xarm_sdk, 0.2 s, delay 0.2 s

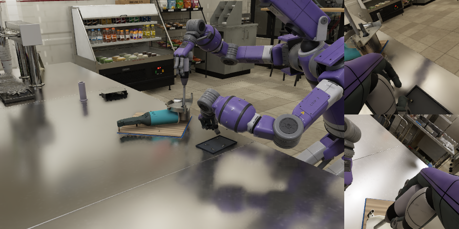R 598 -174 255, 1 4 -100, 72 69 4, 29, tips 15 23 125, 24 67 125, 7 67 125, -10 43 55. L 499 9 35, -31 -6 -95, -19 98 0, 10, tips 18 -30 106, 18 -65 108, 6 -44 74, -10 -40 66. Base. Camera 804 1216 572, -10 -93 -34, -99 11 -2
right.set_servo_cartesian([598.1, -174.1, 255.3, 177.8, -1.2, 133.6])
right.set_gripper_position(259)
right.move_thumb(15.1, 22.8, 124.8)
right.move_index(23.8, 66.6, 125.4)
right.move_middle(7.0, 67.5, 125.1)
right.move_ring(-10.1, 43.2, 55.3)
left.set_servo_cartesian([498.6, 9.5, 34.7, 180.0, -18.1, -168.8])
left.set_gripper_position(86)
left.move_thumb(17.6, -29.6, 106.4)
left.move_index(17.8, -64.7, 107.7)
left.move_middle(6.5, -43.8, 74.1)
left.move_ring(-9.9, -40.3, 65.8)
base.move(0.0, 0.0, 0.0)

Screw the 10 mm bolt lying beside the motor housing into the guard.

right.set_servo_cartesian([598.1, -174.5, 252.0, 177.8, -1.4, 133.5])
right.set_gripper_position(124)
right.move_thumb(18.0, 51.6, 116.2)
right.move_index(21.3, 49.5, 119.5)
right.move_middle(6.4, 53.6, 119.9)
left.set_servo_cartesian([498.5, 8.5, 33.3, 180.3, -18.0, -169.2])
left.set_gripper_position(85)
left.move_thumb(17.6, -29.8, 106.4)
left.move_index(17.8, -64.3, 107.7)
left.move_middle(6.5, -43.8, 74.2)
left.move_ring(-9.9, -40.2, 65.4)
